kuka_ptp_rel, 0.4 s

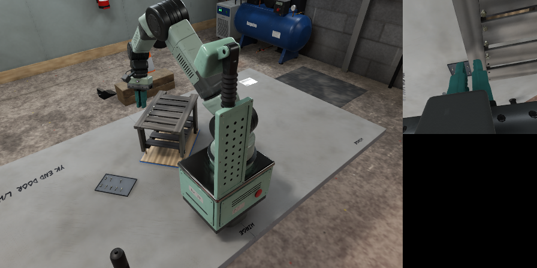R joints -16 37 -16 95 23 60 41, 478 52 1014, -15 18 -97, -79 -62 1, 12. Camera -491 473 1644, 63 -48 -61, -62 -79 -2

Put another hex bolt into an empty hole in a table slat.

PTP_REL {A1 -18.77, A2 -0.61, A3 -4.74, A4 5.48, A5 -7.44, A6 -12.86, A7 19.54}
